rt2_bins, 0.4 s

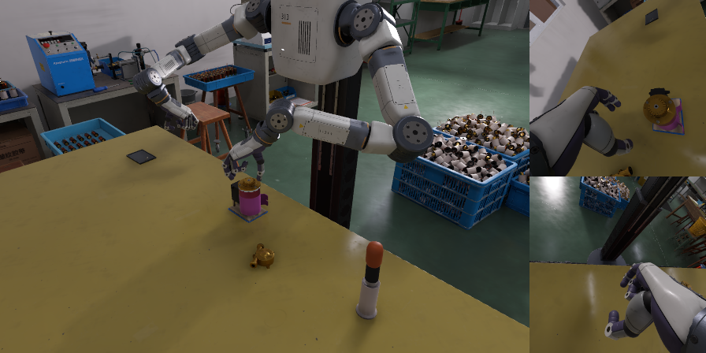R 396 -329 173, 4 -13 -99, -82 56 -11, 30, tips 16 16 107, 16 78 107, 7 44 74, -10 40 66, -21 39 59. L 446 106 182, 0 0 -100, -56 83 0, 64, tips 15 -10 125, 23 -89 126, 6 -89 126, -9 -41 65, -21 -39 59. Base. Camera 1020 823 712, -58 -64 -50, -73 68 -2

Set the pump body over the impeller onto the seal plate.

0 128 128 128 128 128 128 177 128 128 128 128 128 128 128 128 128 128 128 128 128 128 128 155 182 86 128 128 126 58 128 128 128 128 128 128 128 128 128 128 128 128 128 128 128 128 128 128
